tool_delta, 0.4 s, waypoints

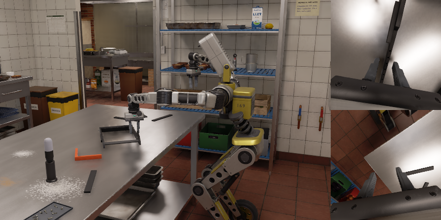R 200 417 2400, 1 100 0, -67 1 -74, 50. L -193 627 1979, 0 100 -1, -97 0 -25, 34. Base. Camera 653, 0 24 97, 100 1 0

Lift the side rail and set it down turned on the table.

R500500500 L500500503500500500500
